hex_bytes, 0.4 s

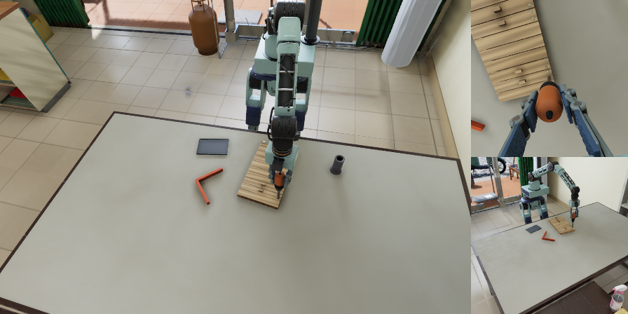R 95 865 537, 1 100 -1, 92 -1 -38, 37. Base. Camera 1025, -6 80 60, 100 8 0

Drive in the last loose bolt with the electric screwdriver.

7FC7FB819800800800CDB800800800
